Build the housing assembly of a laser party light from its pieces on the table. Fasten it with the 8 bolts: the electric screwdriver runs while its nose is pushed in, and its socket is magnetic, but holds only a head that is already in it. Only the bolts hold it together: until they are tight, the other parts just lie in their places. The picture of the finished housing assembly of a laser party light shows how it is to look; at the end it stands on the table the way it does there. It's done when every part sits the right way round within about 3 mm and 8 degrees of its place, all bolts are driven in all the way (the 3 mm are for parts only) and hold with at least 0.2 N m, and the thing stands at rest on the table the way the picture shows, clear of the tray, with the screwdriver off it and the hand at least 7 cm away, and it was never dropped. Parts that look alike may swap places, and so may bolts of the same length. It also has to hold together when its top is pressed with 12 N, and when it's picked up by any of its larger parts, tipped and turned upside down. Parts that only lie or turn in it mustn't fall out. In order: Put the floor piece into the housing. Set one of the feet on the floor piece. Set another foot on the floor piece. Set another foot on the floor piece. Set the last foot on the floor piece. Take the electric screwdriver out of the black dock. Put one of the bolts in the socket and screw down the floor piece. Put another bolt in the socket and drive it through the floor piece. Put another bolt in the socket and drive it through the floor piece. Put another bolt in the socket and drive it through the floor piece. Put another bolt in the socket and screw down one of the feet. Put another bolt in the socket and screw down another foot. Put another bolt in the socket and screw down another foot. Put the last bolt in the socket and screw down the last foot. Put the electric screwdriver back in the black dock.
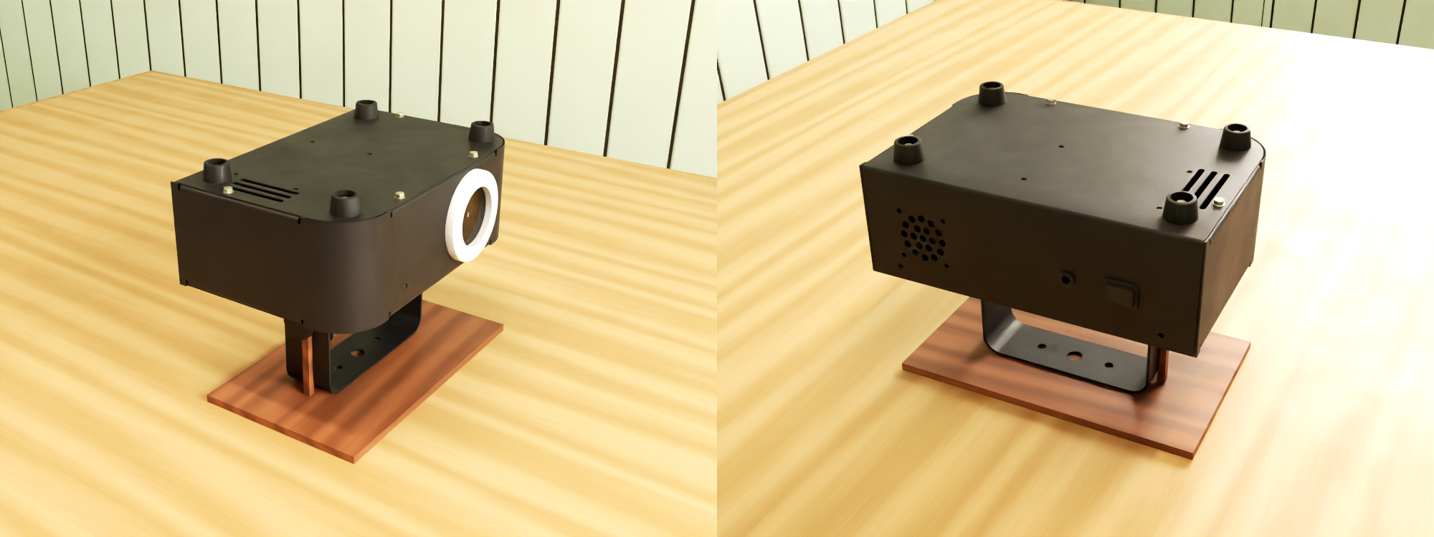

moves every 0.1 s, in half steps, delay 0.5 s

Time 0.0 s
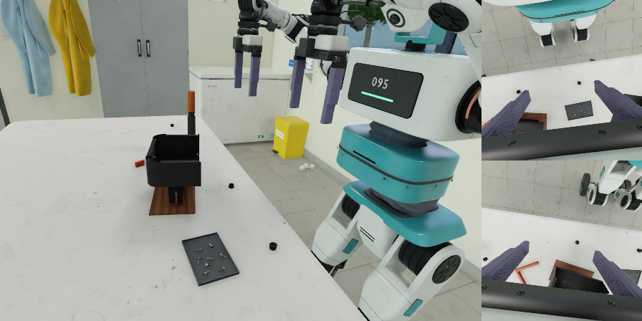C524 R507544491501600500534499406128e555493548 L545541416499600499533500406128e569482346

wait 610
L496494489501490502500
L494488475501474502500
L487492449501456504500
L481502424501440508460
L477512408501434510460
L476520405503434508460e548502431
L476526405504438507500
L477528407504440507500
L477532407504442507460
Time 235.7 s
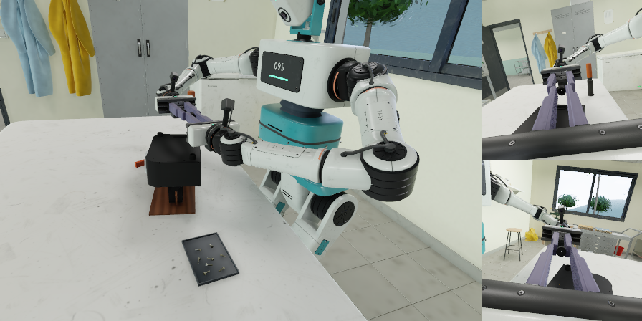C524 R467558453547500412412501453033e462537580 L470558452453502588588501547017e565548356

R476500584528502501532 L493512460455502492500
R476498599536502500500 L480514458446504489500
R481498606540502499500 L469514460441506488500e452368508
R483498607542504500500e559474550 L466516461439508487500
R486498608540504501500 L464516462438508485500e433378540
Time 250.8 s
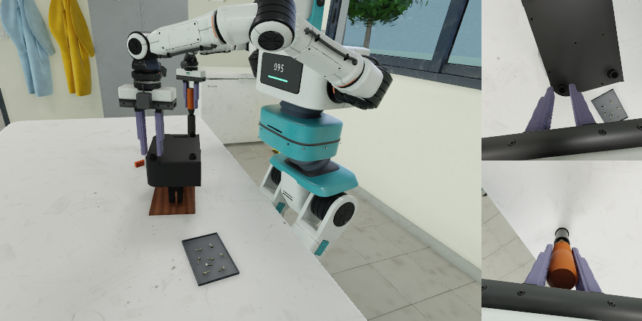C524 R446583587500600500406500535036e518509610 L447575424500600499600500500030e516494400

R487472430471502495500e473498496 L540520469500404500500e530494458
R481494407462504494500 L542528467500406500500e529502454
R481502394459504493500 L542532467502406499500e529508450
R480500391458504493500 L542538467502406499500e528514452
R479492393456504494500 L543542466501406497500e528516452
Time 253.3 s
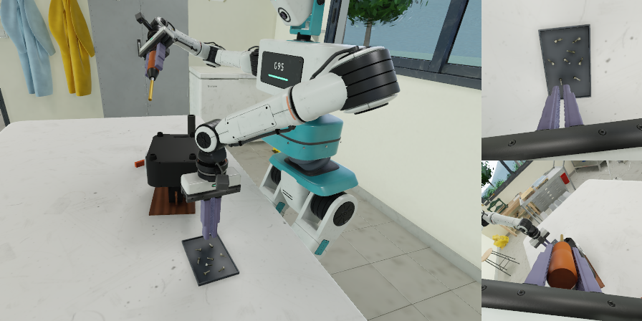C524 R434532479513549414427563525036e472526592 L488616392497600504411500455008e548513359

R540488461554516498500e479410376
R539478472555518500500
R540472476556520502500
R544474473552520504500e534410375
R543482466544518506500e549414388
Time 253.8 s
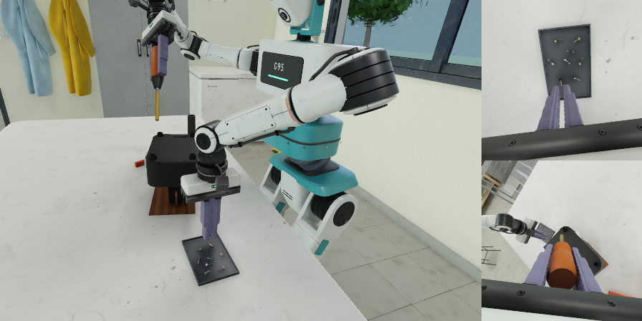C524 R444532460509582443436549559036e453516565 L488616392498600504410500456008e548514359

R531494473529512505500e541442423
R517506482513508502500
R506510492e511488488
R501506497500500500500
hold
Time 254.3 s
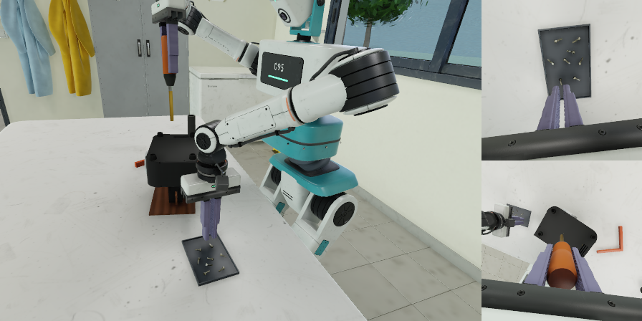C524 R455526451502600490449509585036e454492529 L488616392498600504410500456008e548514359

hold
hold
hold
hold
hold
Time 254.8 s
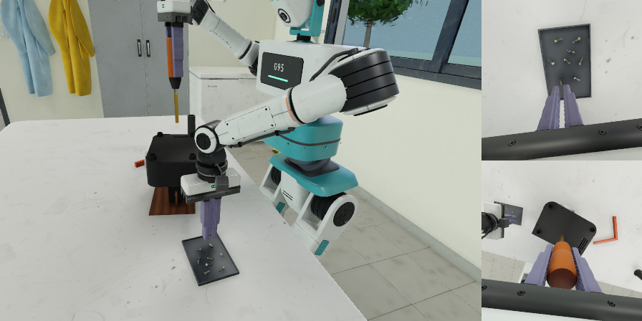C524 R459528448500600501453500588036e460484518 L488616392497600504410500456008e548514359

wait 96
L500506500500498500500
L500514500500494500500
L500522500500492500500
L499524498500492500500
L499522498
L500516500
L500510500
L500512500500500500500
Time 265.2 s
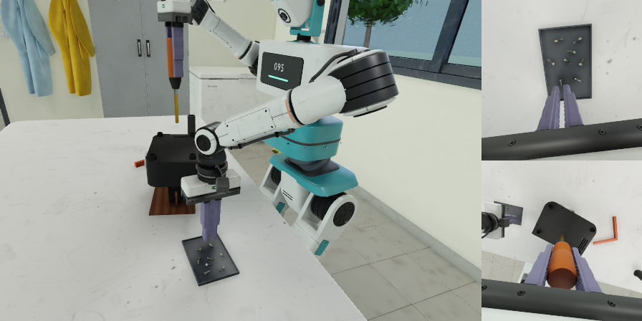C524 R458528448500600501453500588036e460484518 L488618392498600504411500454008e548515359

L500512500500500500492
hold
hold
hold
hold
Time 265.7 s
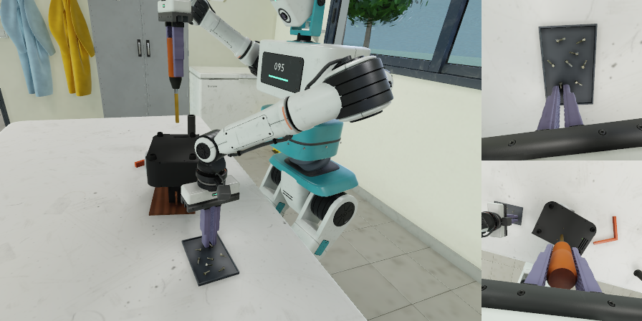C524 R459527448500600500453500588036e460484518 L488622391497600504413500451008e546517360

hold
hold
hold
hold
hold
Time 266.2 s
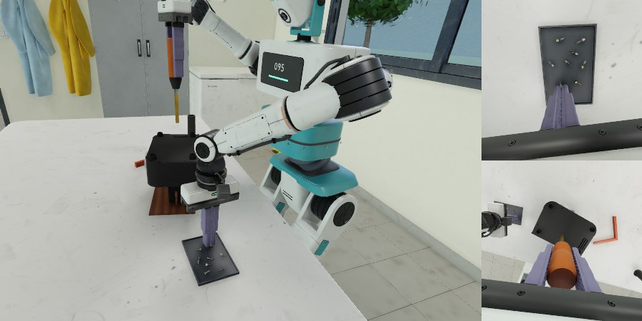C524 R459528448500600500453500588036e460484518 L488622391498600503413500451002e546517360

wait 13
L503506501
L503498501
L503478501
L501446502503502501500
L497420503503510503500
L496406508506522504500
L494400513511534509500
L489398518515546514500
L486404526517558520500e541482490
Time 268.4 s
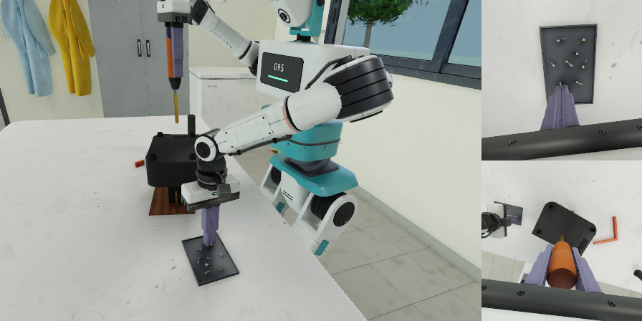C524 R458528448500600501453500588036e460484518 L488620392497600504413500451002e547516359

L482412534519568525500
L477422539519576532500
L474434543518580540500
L472446548516582547500
L469456553514580554500
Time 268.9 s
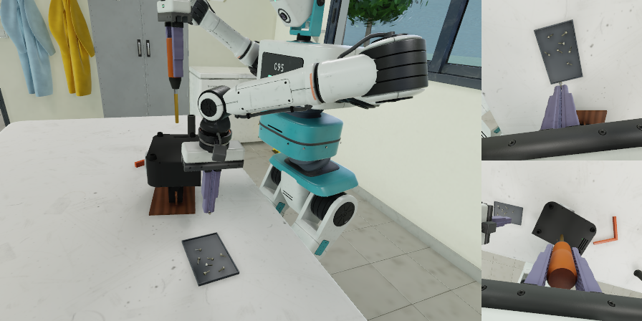C524 R458528448500600500453500588036e460484518 L486595394492599513404495474002e558508356

L467466553512578559500
L468474555510576566500
L468480555507572571500
L468486555504566575500
L468492555502562580500e498554501
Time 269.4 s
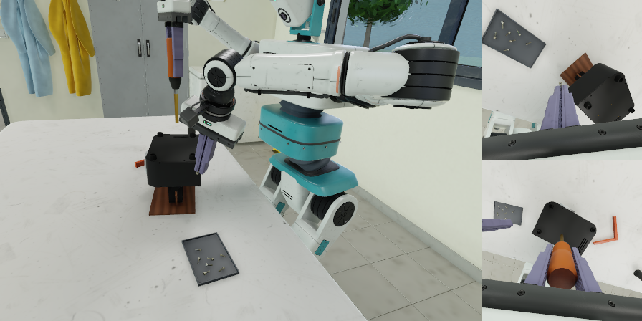C524 R458528448500600500453500588036e460484518 L480574405479590539415463539002e565510354

L468498555499558583500
L466502556498550587500
L467504558497544590500
L467504558495538590500
L467508560493532591500
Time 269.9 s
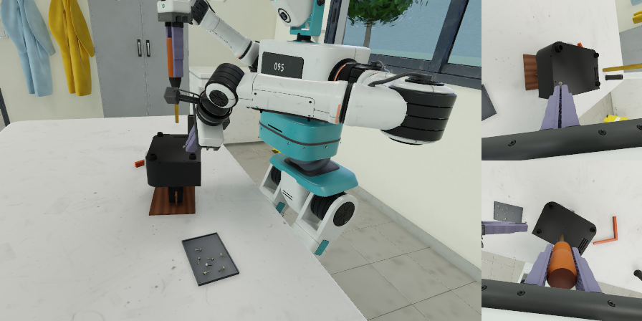C524 R459528448500600500453500588036e460484518 L472568420466568565492429570002e566523352

L470510555493524580500
L476508542495514559500e482566527
L484504529497506535500
L494502515499502515500
hold
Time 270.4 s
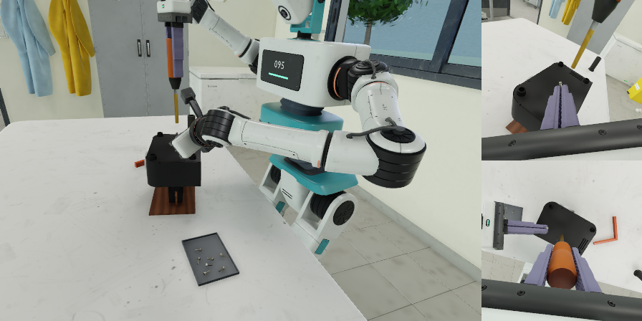C524 R458528448500600501453500588036e460483519 L463568435457538582572460557002e563544356

hold
hold
hold
hold
hold
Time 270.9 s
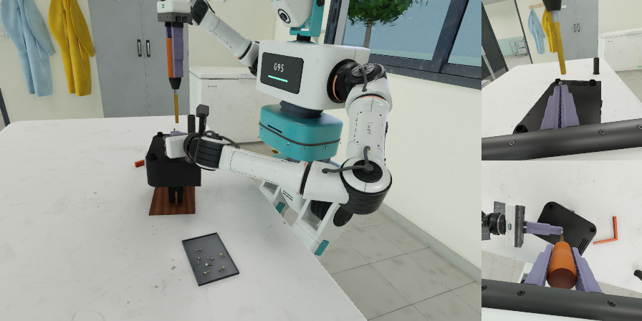C524 R458528448500600500453500588036e460484518 L458570445453519586588501547002e560559362

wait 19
R500500500
R497504499
R494508496
R492512494
R494514494
R497512497 L500498500
R499508498500490500500
R500504500500472500500
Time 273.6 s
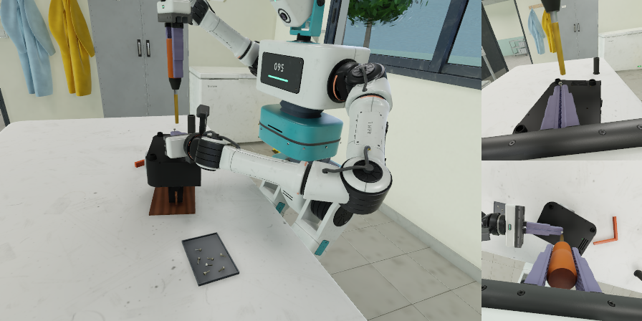C524 R458528448500600501453500588036e460484518 L458571445453520586588501547002e560559362

R500504500500452500500e496504501
R501502502500432500500e499500503
R501502502500418500500e501496504
R501502502500414500500
R501500502500412500500e496506501
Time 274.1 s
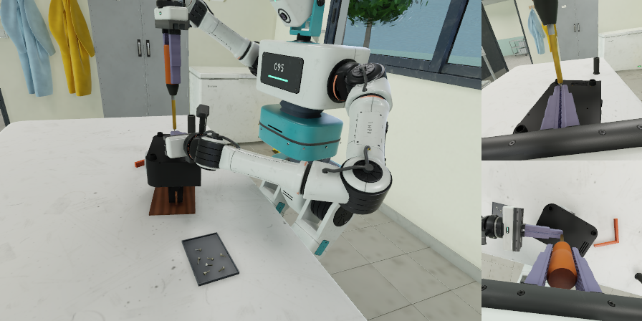C524 R457532446500600501450500587036e459486517 L458571445453520586588501547002e560559362

R500500500500412500500e501496504
R500500500500424500500
R502500499500442500500
R500502500500462500500
hold
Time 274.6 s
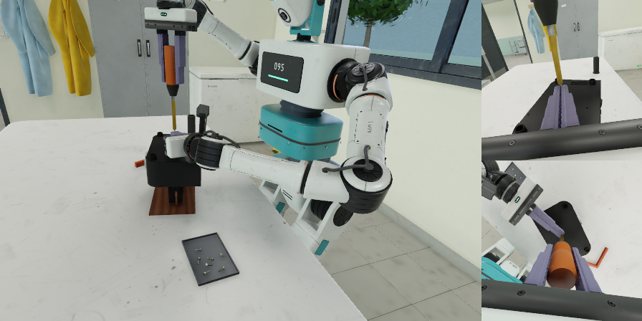C524 R456532446500600500408499540036e459486518 L458570445453520586588501547002e560559362

hold
R500500500500500500500
hold
hold
hold
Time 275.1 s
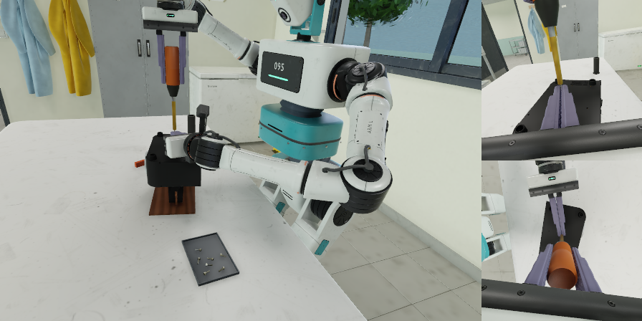C524 R456533446499600500402499479036e458487518 L458571445453520586588501547001e560559362

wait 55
L500500500500500500515
L500500500500500500513
hold
hold
R502494499e504492501 L504500494
R503486501 L509496484498502501500
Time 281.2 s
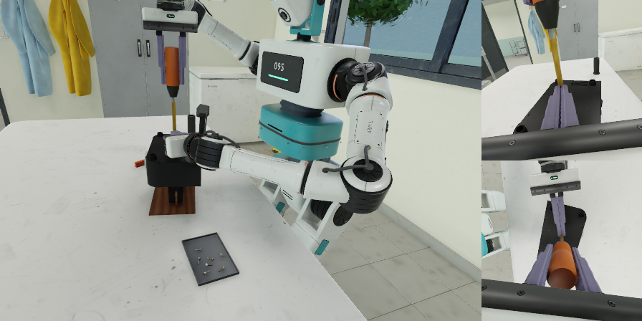C524 R456533446500600500403500478036e458487518 L458570445453520586588501547001e560559362

R501474510e514474510 L518490466492502503500
R501462529 L530484445479504507500
R503464552 L539488430465508514495
R505484577e493494574 L541502421450514519500
R505508589 L542516418441520520500
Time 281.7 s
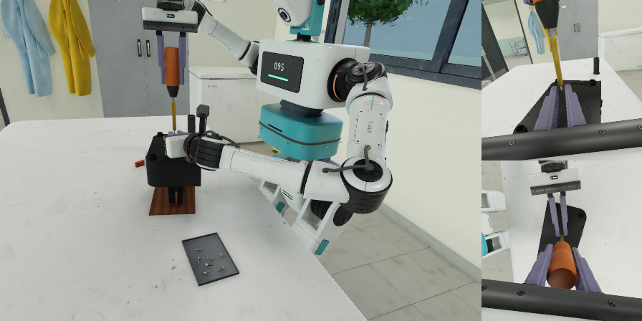C524 R456533446500600500403500478036e458487518 L458571444453520586588501547014e560559362

R506528593 L541526416439524519500
R507542582 L543534416439528519500
R506554568 L543540416438530517500
R505552547 L543546416439534514500
R505536526501500497500e499516528 L543550414443538511500
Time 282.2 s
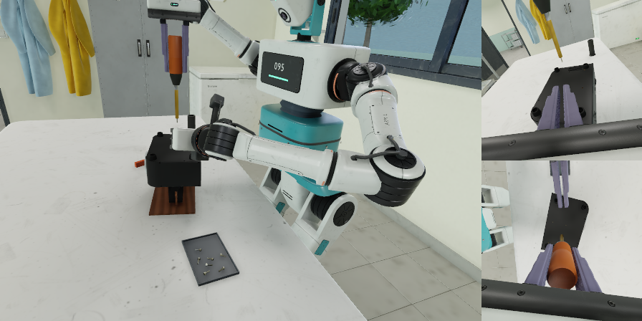C524 R457526456499600499403499477036e459482528 L466568429456537582590521539008e568549356

R501520510 L541554414444540509500e505480496
R501508502 L541556416447542505500
R500502500 L538556419448544501500
R500500500 L537562422449546498500
L534566425452546495500
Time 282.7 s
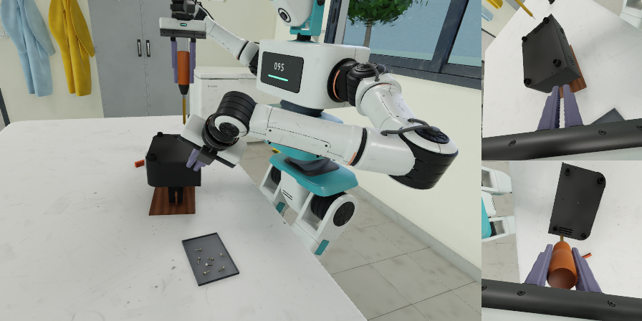C524 R458538476499600499403499477036e456490549 L478577406465572561588547495008e574539352

L533572430455546492500
L528576440458546489500
L524578452463540489500
L516570465471530491500
L509552482485516494500
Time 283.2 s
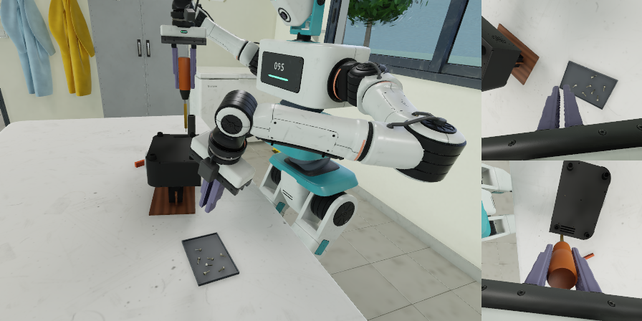C524 R458541477500600500403500477036e456491551 L488592383480593530572535440008e575536352

L502532493495506497500
L499514498
L501506502
hold
hold
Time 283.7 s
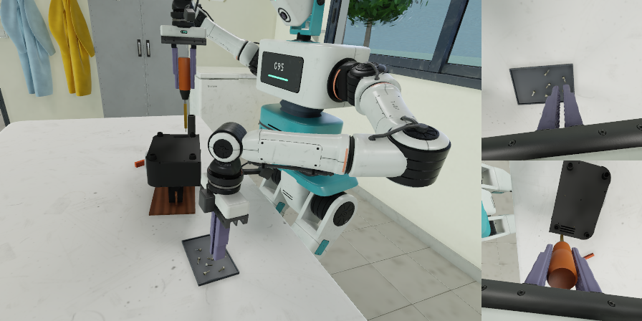C524 R458541477500600500403500477036e456491551 L495612369495600500544502410008e571540353

hold
hold
hold
hold
hold
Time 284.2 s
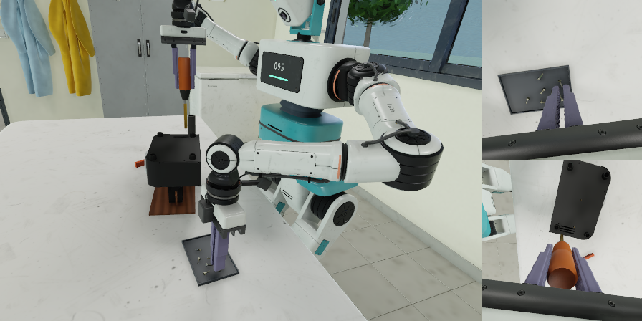C524 R458541477500600500403500477036e456491551 L495617368496600498541500409008e570541353

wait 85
L500502500
R501502497 L500508500
R501506496 L500514500498502501500
R500506494 L497520499
R501504496 L497520499
R501504497 L500516500
R502504499 L500510500
L500506500
R498500501 L500508500
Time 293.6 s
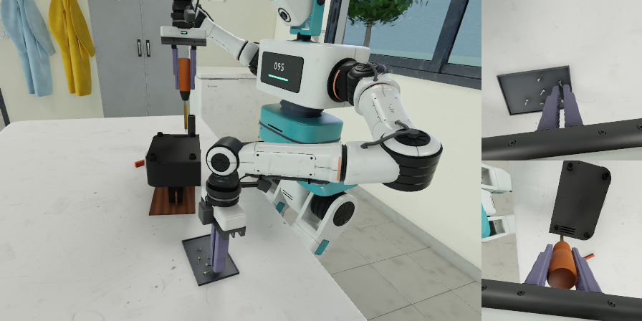C524 R458542477500600500403500478036e456491550 L495618368496600498541500409008e570542354

hold
L500508500500500500492
hold
hold
hold
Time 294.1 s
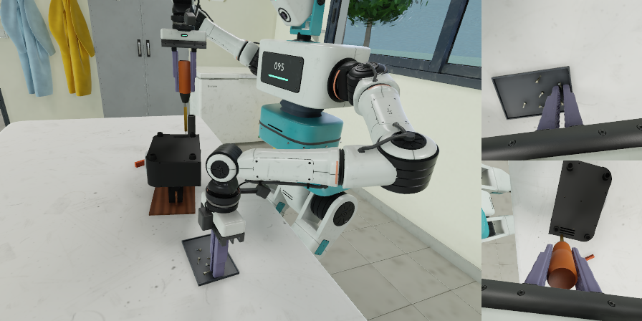C524 R458544476500600500403500477036e455491550 L495622368496600497540499409008e570543354

hold
hold
hold
R501498497
hold
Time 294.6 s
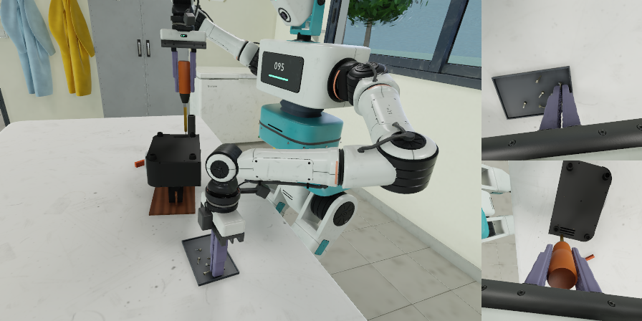C524 R458544476500600499403500477036e455492550 L495622368496600497540499409002e569543354

hold
R502498499
hold
R501496502
hold
R499498503
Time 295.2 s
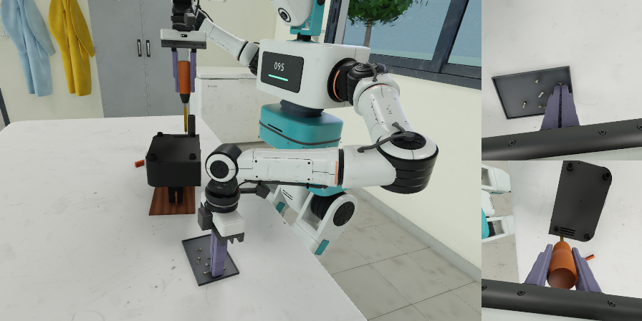C524 R458544476500600500403500478036e455491550 L495622368496600497540499409002e569543354

R500500500
R499502498
hold
R499500498
hold
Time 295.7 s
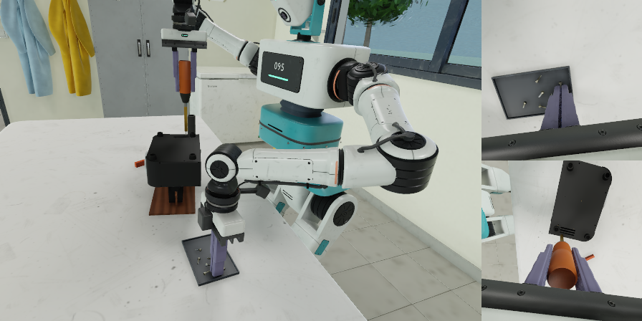C524 R459544477500600499403500477036e455491550 L495622368496600497540499409002e569543354

hold
hold
hold
hold
hold
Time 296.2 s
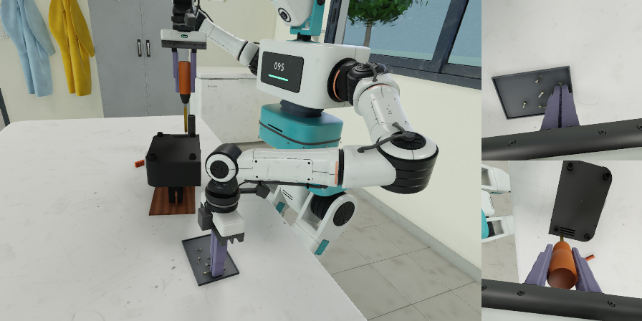C524 R458544476500600499403500477036e455492550 L495622368496600497540499409002e569543354

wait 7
L500506500
R499500498 L500498500
R499502498 L501486502e501488496
R500506500 L497460510508492504500
R503510501 L491436522517482507500
R502510499 L482422540528468507500
R500512500 L472420556537458509500
R498512501 L466424567541454509500
L464428574545454508500
R500510500 L461430579546456504500
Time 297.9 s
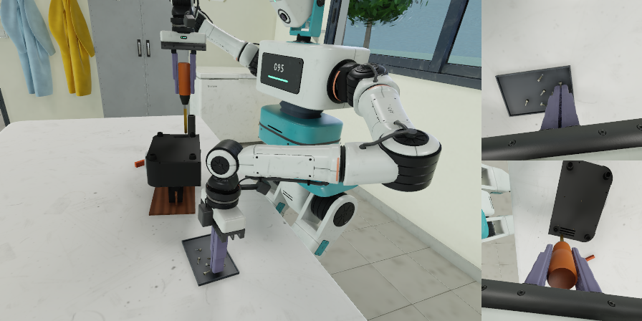C524 R458545476500600500403500477036e455493550 L494618369495600499543502410002e570541353

L459430579547456501500
L460432581550458498500
L462436581551460495500
L461440583552462493500e492506503
L459442586554464490500
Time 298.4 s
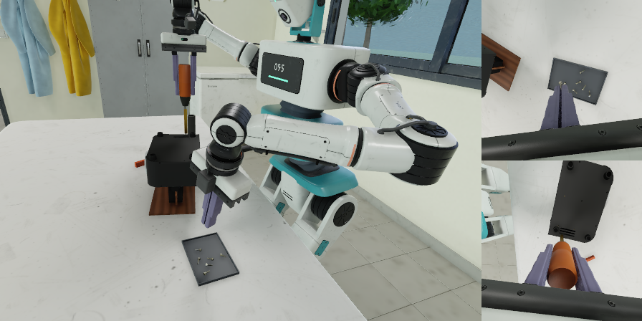C524 R458546476500600499403500477036e455493550 L487597384481594527571532437002e573538352

R498510501 L458444588557468487500
L456450589558470485500
L454458588559472482500
R500510500 L456468589559474482500
L457486586559478480500
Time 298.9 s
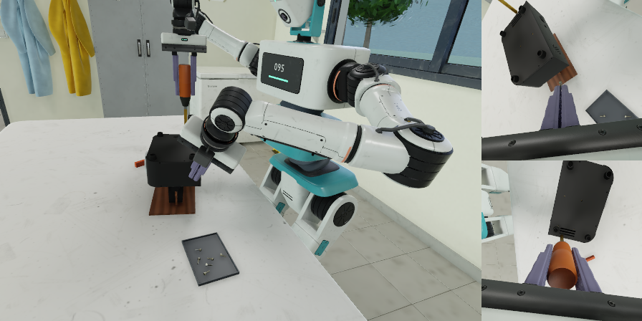C524 R459546476500600500403500477036e455493550 L477579406468576557588547488002e571539353

L460506581557484481500
L466522562542490486500
R498510501 L478526541523494492500
L490518520509496497500
hold
